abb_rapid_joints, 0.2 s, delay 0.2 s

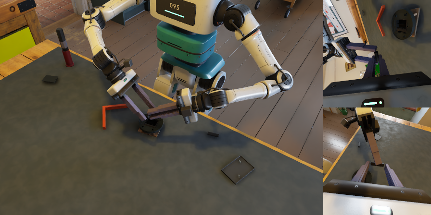R joints 79 13 -83 71 -68 57 -53, 507 136 174, -9 71 -70, 99 16 4, 58. L joints 7 54 -17 114 -85 36 -145, 504 157 174, 56 -76 -33, -2 39 -92, 13. Torso joints 349. Base. Camera 1030 609 930, -55 -42 -72, -61 79 0
T_ROB_R: MoveAbsJ [79.0,12.6,-83.4,70.7,-68.5,57.0,-52.7], vmax, fine, tool0;
T_ROB_R: g_MoveTo 58.4;
T_ROB_L: MoveAbsJ [7.4,53.9,-17.3,114.5,-85.3,35.9,-145.3], vmax, fine, tool0;
T_ROB_L: g_MoveTo 13.1;
Set_torso [349.2];
Set_base [0.0,0.0,0.0];

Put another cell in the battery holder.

T_ROB_R: MoveAbsJ [79.0,12.6,-83.2,70.5,-68.2,57.4,-53.4], vmax, fine, tool0;
T_ROB_R: g_MoveTo 18.4;
T_ROB_L: MoveAbsJ [7.3,53.9,-17.3,114.5,-85.3,35.9,-145.4], vmax, fine, tool0;
T_ROB_L: g_MoveTo 0.0;
Set_base [-0.1,0.0,0.0];
